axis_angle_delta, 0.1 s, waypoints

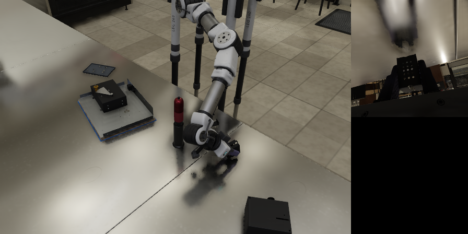R 617 434 35, -65 38 -66, -51 -86 0, 31. Base. Camera 1392 688 856, -64 -42 -64, -55 83 0

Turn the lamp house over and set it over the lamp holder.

position: 0.0 0.0 0.7; rotation: -0.47 0.68 0.56 0.1; gripper: 0.0
base: 0.0 0.0 0.0
